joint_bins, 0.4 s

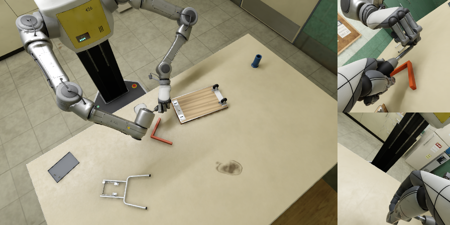R joints 77 19 -96 47 -52 88 43, 579 2 852, 1 7 -100, -98 17 1, 0, tips 19 46 123, 20 57 124, 7 47 74, -11 44 66. L joints 40 57 -78 113 -3 -36 67, 588 143 826, 27 -8 -96, -75 61 -26, 0, tips 25 -82 120, 26 -82 98, 6 -50 85, -12 -38 75. Torso joints 754. Base. Camera 1122 -135 1894, -41 23 -88, 57 82 -5

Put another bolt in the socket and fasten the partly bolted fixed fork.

128 127 128 128 128 128 129 0 128 128 129 128 128 128 128 128 128 128 128 128 128 128 128 128 128 128 128 0 128 128 128 128 128 128 128 128 128 128 128 128 128 128 128 128
